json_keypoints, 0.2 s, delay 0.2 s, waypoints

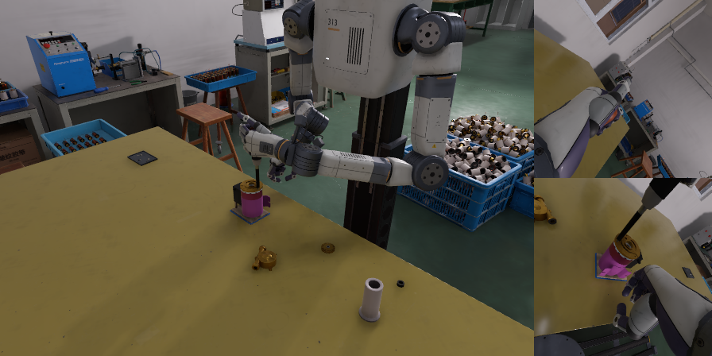R 275 -102 80, 0 0 -100, 87 -49 0, 5, tips 18 32 106, 18 62 108, 6 43 74, -10 40 67, -22 39 60. L 364 -136 297, -49 -87 7, -87 49 -5, 0, tips 66 -95 80, 22 -49 82, 5 -46 81, -11 -41 77, -29 -45 76. Base. Camera 1015 654 712, -57 -65 -50, -74 67 -2
{"right": {"points": [275.3, -102.0, 199.9, 264.5, -96.3, 79.9, 286.3, -108.6, 79.9], "thumb": [17.6, 32.4, 106.2], "index": [18.0, 61.5, 108.1], "middle": [6.0, 43.4, 73.9], "ring": [-9.6, 40.1, 66.5], "little": [-21.5, 39.5, 59.6]}, "left": {"points": [422.6, -31.7, 289.0, 355.0, -131.0, 296.8, 372.4, -140.8, 297.8], "thumb": [66.2, -94.6, 79.8], "index": [21.7, -48.8, 82.2], "middle": [4.8, -46.0, 80.9], "ring": [-11.5, -41.1, 77.3], "little": [-28.6, -45.1, 76.0]}, "base": [0.0, 0.0, 0.000]}

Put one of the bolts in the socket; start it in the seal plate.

{"right": {"points": [274.5, -101.8, 200.7, 263.5, -95.9, 80.6, 286.0, -108.6, 80.7], "thumb": [17.7, 32.4, 106.5], "index": [18.3, 61.5, 107.6], "middle": [5.7, 43.1, 74.4], "ring": [-9.7, 40.5, 65.6], "little": [-21.4, 39.5, 59.7]}, "left": {"points": [422.9, -32.9, 289.6, 355.3, -132.3, 297.0, 372.7, -142.0, 297.8], "thumb": [64.1, -95.1, 80.3], "index": [21.8, -48.6, 78.5], "middle": [4.9, -46.4, 77.6], "ring": [-11.6, -43.0, 74.6], "little": [-28.7, -44.8, 74.6]}, "base": [0.0, -0.5, 0.000]}
